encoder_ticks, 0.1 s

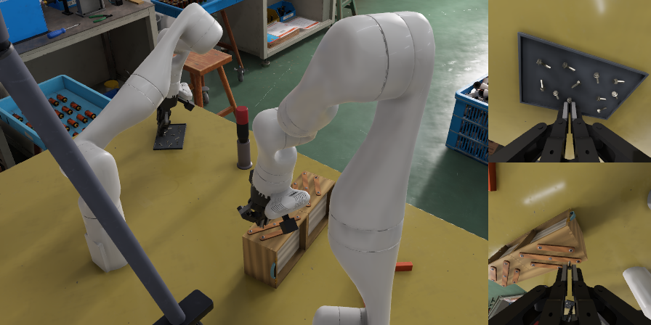R joints 36 9 -24 126 5 26 7, 257 1 192, 15 30 -94, -94 34 -4, 6. L joints -4 64 53 79 -35 64 -93, 489 658 30, -23 14 -96, -50 -86 0, 3. Camera -348 -544 945, 57 56 -60, 68 -73 -4
2456,2154,1774,3481,2103,2345,2131,6,2007,2771,2655,2944,1648,2773,990,3

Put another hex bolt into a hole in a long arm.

2459,2158,1776,3484,2107,2338,2127,3,2007,2772,2655,2944,1648,2772,989,4
